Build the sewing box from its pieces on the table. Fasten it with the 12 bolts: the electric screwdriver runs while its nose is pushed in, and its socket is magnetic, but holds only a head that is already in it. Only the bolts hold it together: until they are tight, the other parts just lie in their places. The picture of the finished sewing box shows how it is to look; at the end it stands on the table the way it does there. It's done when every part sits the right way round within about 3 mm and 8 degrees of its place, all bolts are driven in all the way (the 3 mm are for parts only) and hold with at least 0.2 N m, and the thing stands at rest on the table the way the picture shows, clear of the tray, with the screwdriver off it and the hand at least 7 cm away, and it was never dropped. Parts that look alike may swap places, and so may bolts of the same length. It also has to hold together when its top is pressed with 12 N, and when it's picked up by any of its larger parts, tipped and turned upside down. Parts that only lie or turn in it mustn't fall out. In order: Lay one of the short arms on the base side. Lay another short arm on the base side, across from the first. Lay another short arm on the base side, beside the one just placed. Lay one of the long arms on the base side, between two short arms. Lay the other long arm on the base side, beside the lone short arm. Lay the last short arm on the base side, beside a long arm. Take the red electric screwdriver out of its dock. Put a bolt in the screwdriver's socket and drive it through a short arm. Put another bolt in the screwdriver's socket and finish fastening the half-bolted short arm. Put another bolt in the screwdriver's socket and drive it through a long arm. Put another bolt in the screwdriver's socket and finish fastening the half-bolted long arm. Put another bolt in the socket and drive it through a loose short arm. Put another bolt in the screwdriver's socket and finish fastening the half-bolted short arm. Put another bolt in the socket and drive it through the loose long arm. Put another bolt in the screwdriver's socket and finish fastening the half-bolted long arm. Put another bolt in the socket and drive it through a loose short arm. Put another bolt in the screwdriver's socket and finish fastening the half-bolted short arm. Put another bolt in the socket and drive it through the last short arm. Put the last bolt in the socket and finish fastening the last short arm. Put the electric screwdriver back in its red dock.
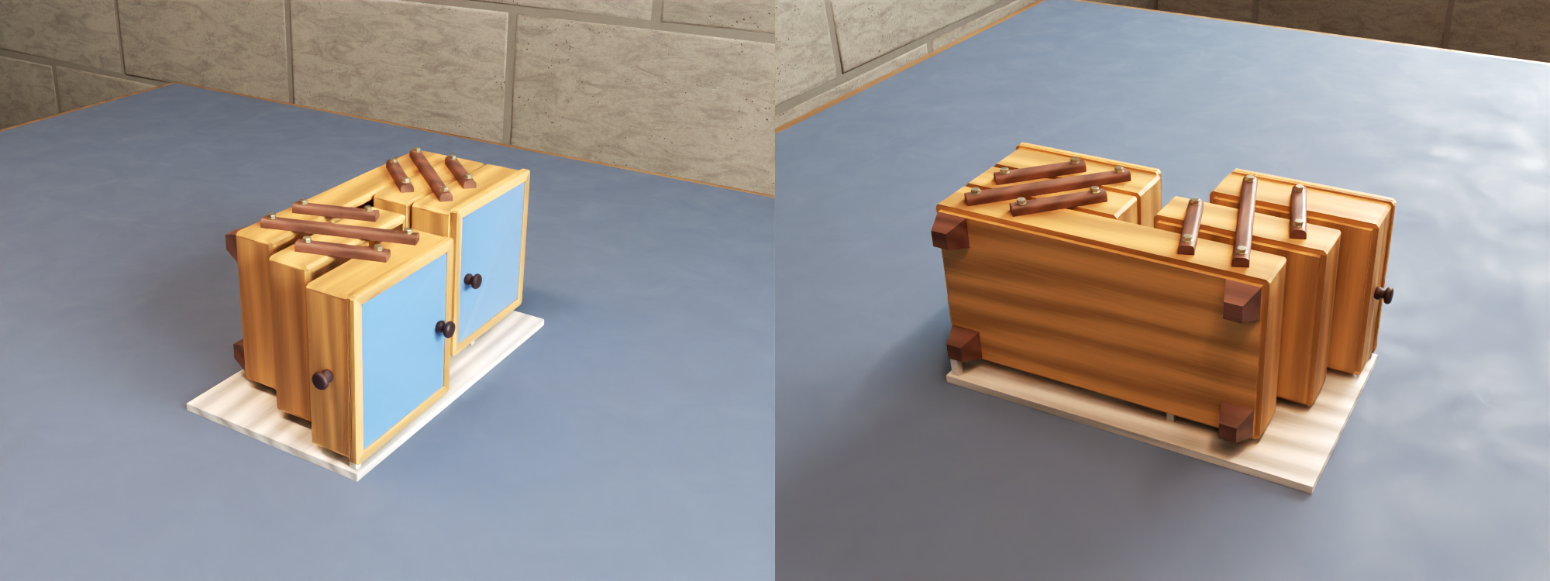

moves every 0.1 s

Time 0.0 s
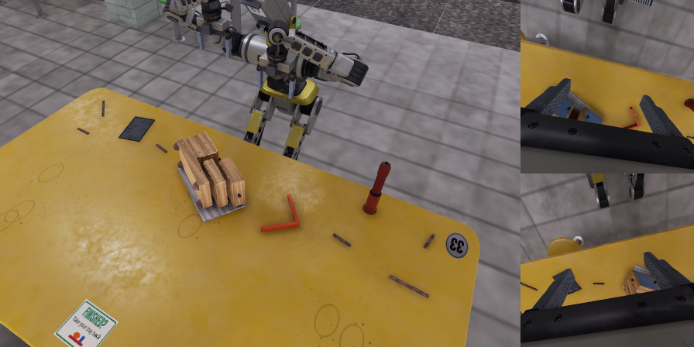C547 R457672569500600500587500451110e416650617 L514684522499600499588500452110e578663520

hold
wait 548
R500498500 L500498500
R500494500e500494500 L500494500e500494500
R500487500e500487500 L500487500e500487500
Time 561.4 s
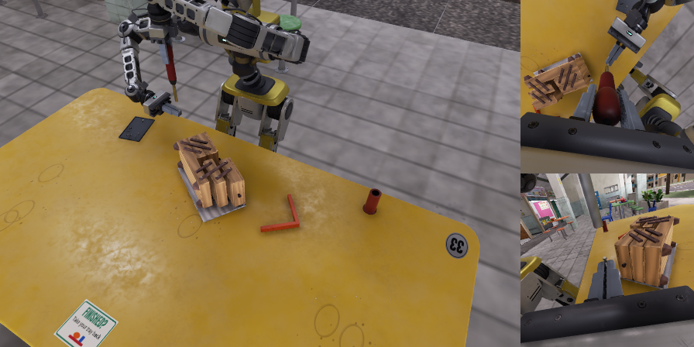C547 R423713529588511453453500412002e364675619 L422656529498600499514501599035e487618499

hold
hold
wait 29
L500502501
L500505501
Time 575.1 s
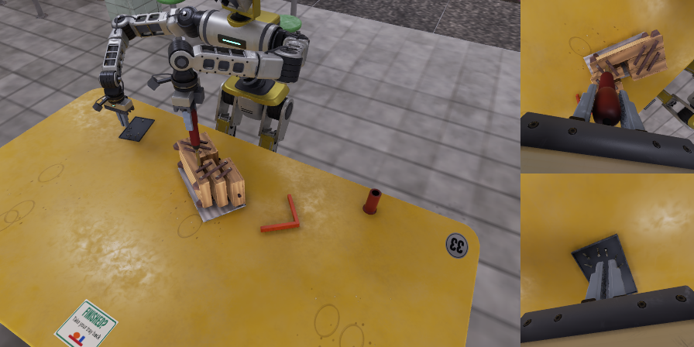C547 R359740544500600500409500541006e361668614 L450669458499600499514501599034e518632477

hold
hold
hold
hold
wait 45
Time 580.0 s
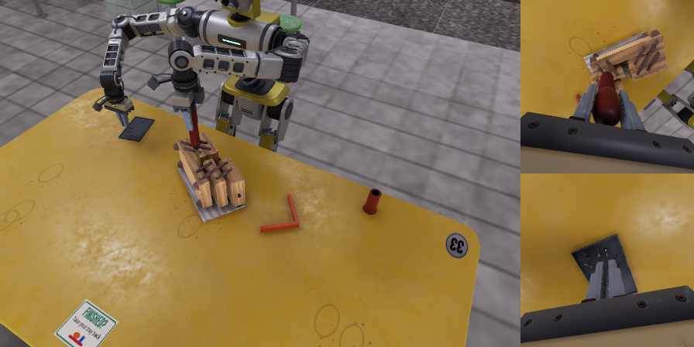C547 R359740544500600500409500541006e361668614 L450669458499600499514501599034e518632477

hold
R501500501
R503499506500497500500 L499500500
R505498512500493500500 L498501501
R508496522500486500500 L496502501
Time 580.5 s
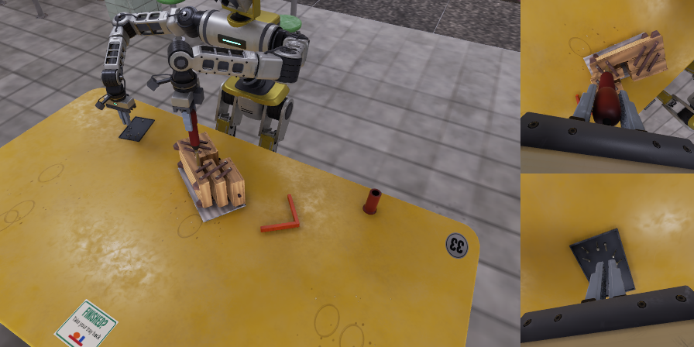C547 R361740547500600500406500534006e361666616 L449669458499600500514501599034e517632477

R511494531500481500500 L496502501
R514495536500477500500 L496502501
R516496537500477500503 L497503501
R514500533500480499500 L499503500
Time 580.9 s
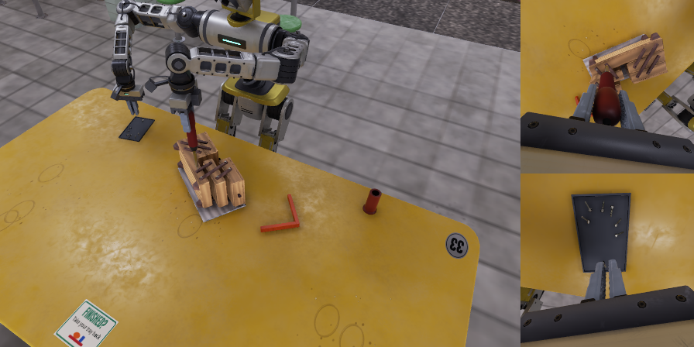C547 R367738563499600500400499502008e364658629 L448671458499600500514501599034e516633477

R511503525500485499500 L500502500
R506506514500491500500 L500501500
R502507505 L499502500
hold
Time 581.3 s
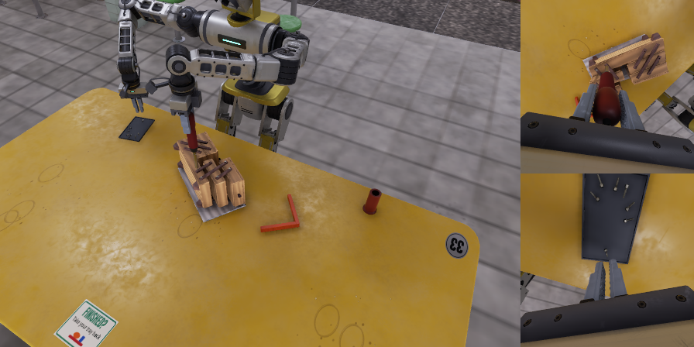C547 R369740568500600500400500490008e367654633 L447672458499600499514501599034e516634477

L500501501
R500500500500500500500
L500501500
L500501500
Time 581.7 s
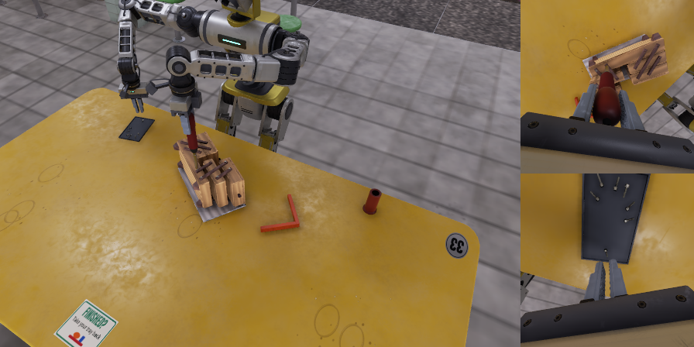C547 R369740568500600500400500490008e366654633 L447673458499600499514501599034e516634476

L500501500
L500500501
L500500501
hold
hold
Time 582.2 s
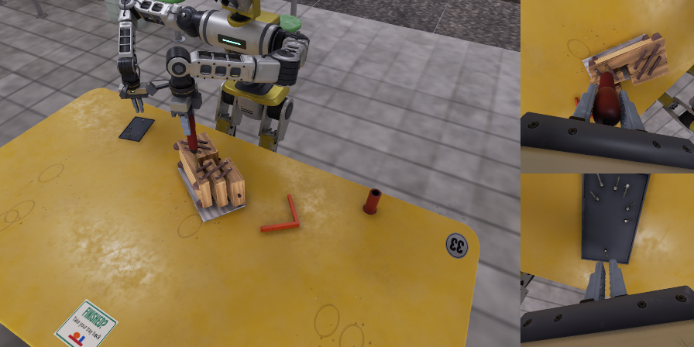C547 R369740568500600500400500490008e366654633 L447673458499600499514501599034e516634476

hold
hold
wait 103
R500503500 L500501500
R500507500 L500502500
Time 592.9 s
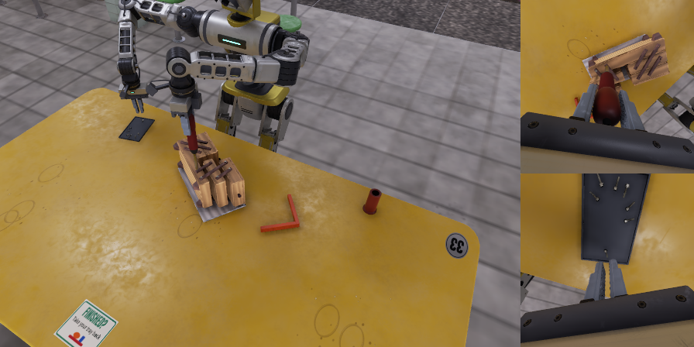C547 R369741568500600500400500490008e366655633 L447674458499600499514501599034e516634476

R500514499500499500500 L500505500
R500518498 L500506500
R500519499 L500508500
R500516499 L500509500501500500500
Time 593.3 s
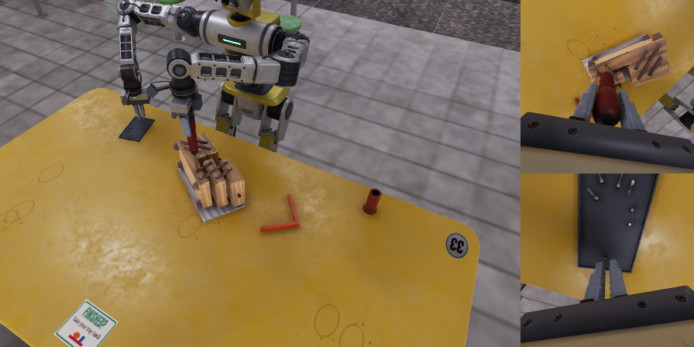C547 R369748567500600500401500490008e365658630 L447675458499600499514501599034e516635476

R500512500500499500500
R501509499
R501505499
R500503499 L500507500
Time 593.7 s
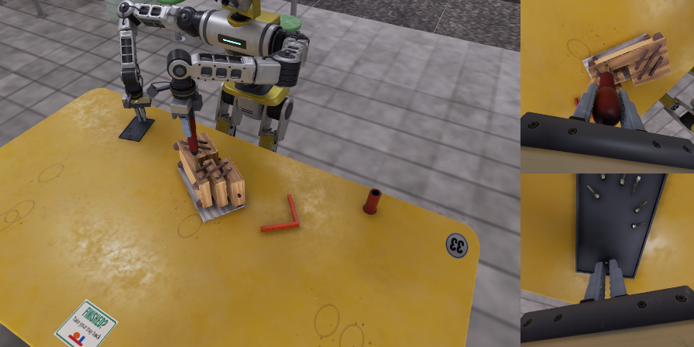C547 R370752567500600500401500489008e365660629 L448675458499600499514501599034e517635476

R500502500
hold
hold
R500500499500500500503
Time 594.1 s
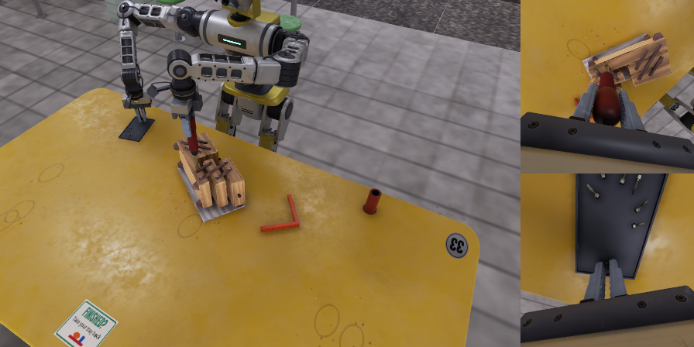C547 R370752567500600500401500489008e365660629 L448675458499600499514501599034e517635476

R500500499500500500503 L500507499
R500500499500500500495
hold
hold
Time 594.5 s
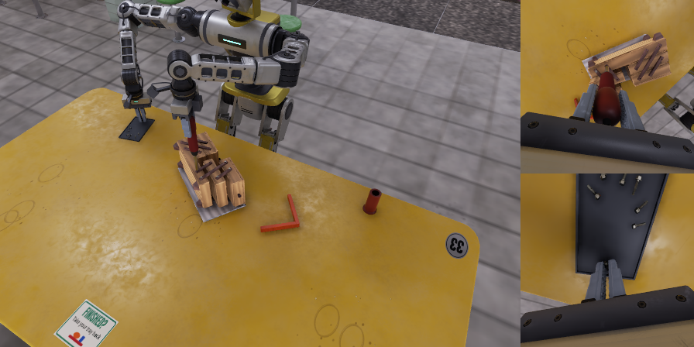C547 R370752567500600500401500489006e365660629 L448675458499600499514501599034e517635476

hold
hold
hold
hold
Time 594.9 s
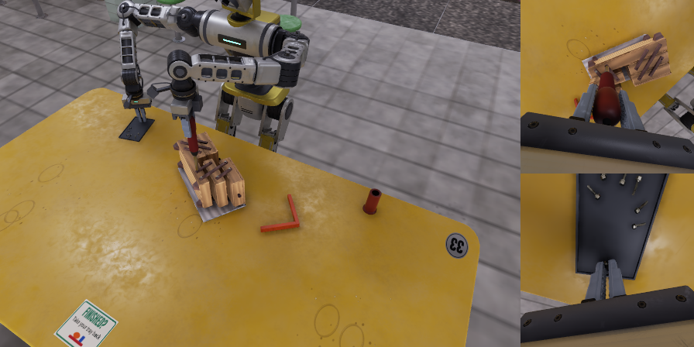C547 R370752567500600500401500489006e365660629 L448676458499600499514501599034e517635476

hold
hold
L500506500
hold
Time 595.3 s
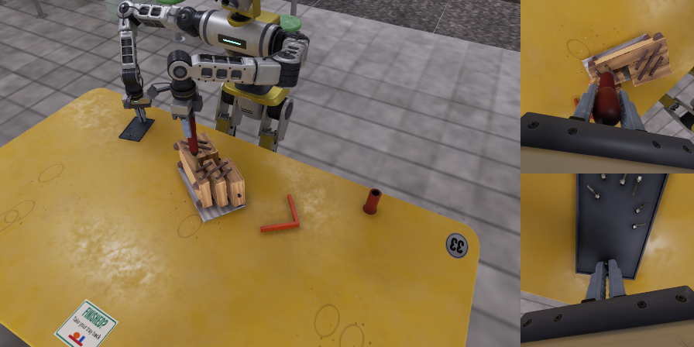C547 R370752567500600500401500489006e365660629 L448676458499600499514501599034e517635476

L500507500
hold
hold
hold
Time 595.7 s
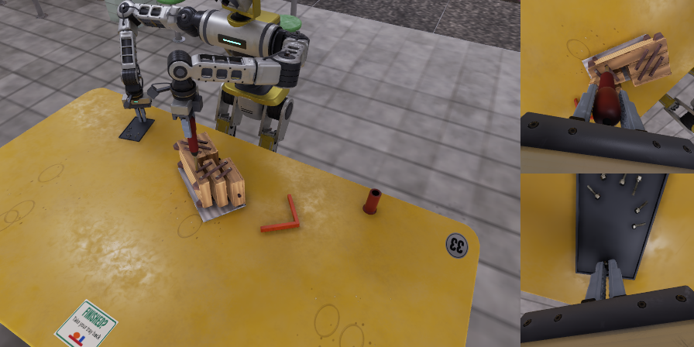C547 R370752567500600500401500489006e365660629 L448676458499600499514501599034e517636476

hold
hold
L499507500
hold
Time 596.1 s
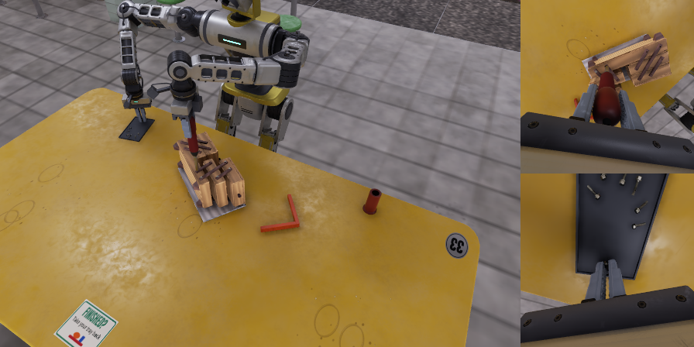C547 R370752567500600500401500489006e365660629 L448676458499600499514501599034e517636476

hold
L500507500
hold
hold
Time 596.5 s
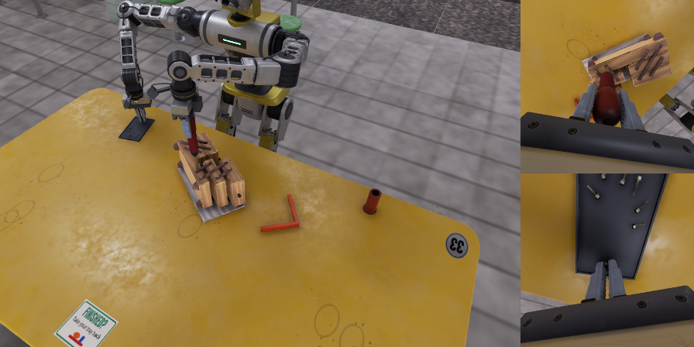C547 R370752567500600500401500489006e365660629 L448676458499600499514501599034e517636476

hold
hold
hold
hold
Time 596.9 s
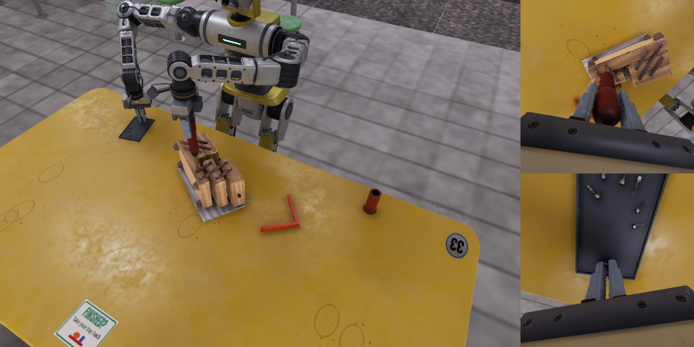C547 R370752567500600500401500489006e365660629 L448676458499600499514501599034e517636476

hold
hold
hold
hold
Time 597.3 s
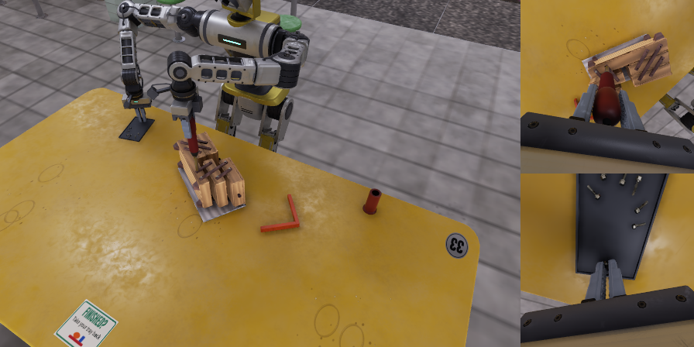C547 R370752567500600500401500489006e365660629 L448676458499600499514501599034e517636476

hold
hold
hold
hold
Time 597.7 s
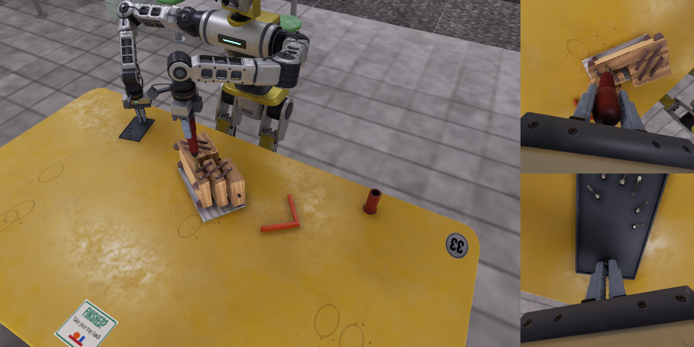C547 R370752567500600500401500489006e365660629 L448676458499600499514501599034e517636476

hold
hold
hold
hold
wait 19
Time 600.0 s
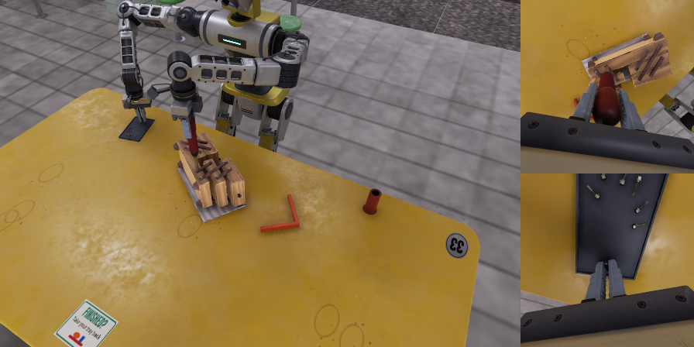C547 R370752567500600500401500489006e365660629 L448676458499600499514501599034e517636476

hold
hold
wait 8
R499500499 L500504500
R498500498 L500502500
